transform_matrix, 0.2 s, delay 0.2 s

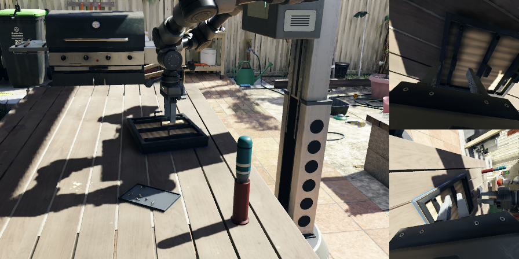R 397 -118 135, -15 81 -56, 1 57 82, 15. L 491 121 120, 0 0 -100, 12 -99 0, 62. Base. Camera 688 1414 543, -21 -92 -34, -98 21 2
right matrix: -0.988 0.006 -0.152 0.397 -0.122 0.568 0.814 -0.118 0.091 0.823 -0.561 0.135; gripper: 0.015
left matrix: 0.993 0.121 0.004 0.491 0.121 -0.993 0.000 0.121 0.004 0.000 -1.000 0.120; gripper: 0.062
base: 0.000 0.000 0.000

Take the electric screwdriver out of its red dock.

right matrix: -0.987 -0.001 -0.163 0.398 -0.135 0.568 0.812 -0.114 0.091 0.823 -0.561 0.134
left matrix: 0.992 0.129 0.003 0.490 0.129 -0.992 0.001 0.126 0.003 -0.001 -1.000 0.120
base: 0.000 0.000 0.012
